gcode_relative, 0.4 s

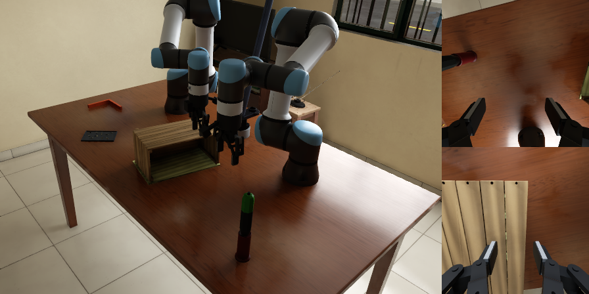R 357 115 953, -2 0 -100, 20 98 0, 53. L 490 421 1022, -1 0 -100, -21 -98 0, 84. Camera 1223 1163 1638, -60 -63 -49, -74 67 4

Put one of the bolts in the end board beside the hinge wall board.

T1 G91 G1 X67.0 Y-15.2 Z9.1 A0.1 B-0.2 C0.2 S69.9
